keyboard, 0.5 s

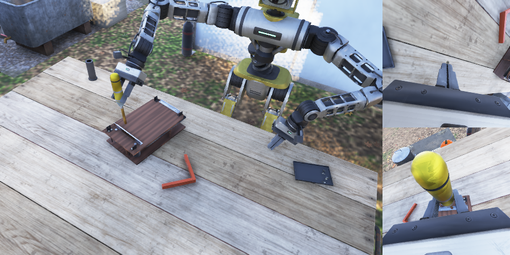R -230 666 823, -39 65 -65, -83 6 56, 33. L 372 834 766, -42 91 -3, -86 -39 33, 2. Base. Camera 921, 4 70 71, 100 -6 0

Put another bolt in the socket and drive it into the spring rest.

R> d109 r31 s10 k2 q12 l8 x10 L> a73 r21 w17 k20 e30 j11 x2
